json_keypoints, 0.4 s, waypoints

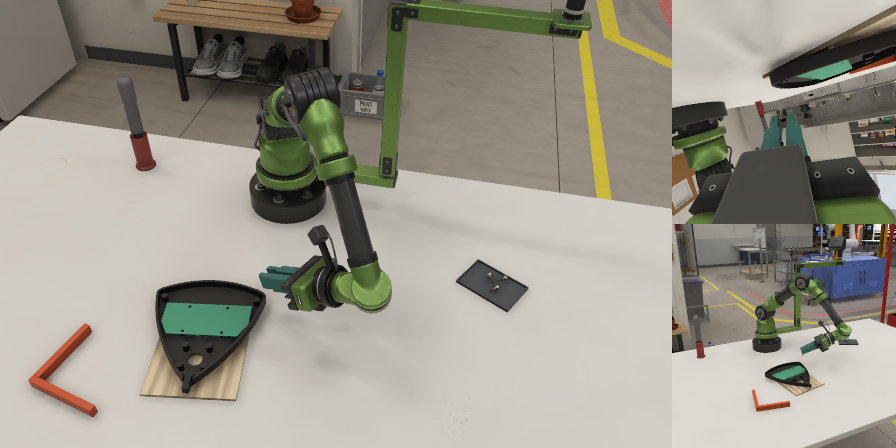R 317 69 88, -29 -87 -39, 93 -35 9, 11. Camera 1006 356 878, -72 -18 -67, -24 97 0
{"arm": {"points": [352.0, 173.3, 135.2, 302.4, 74.1, 87.1, 331.0, 63.2, 89.8]}}

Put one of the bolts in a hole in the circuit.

{"arm": {"points": [386.0, 114.7, 94.8, 337.9, 8.1, 65.3, 361.9, 0.3, 65.0]}}
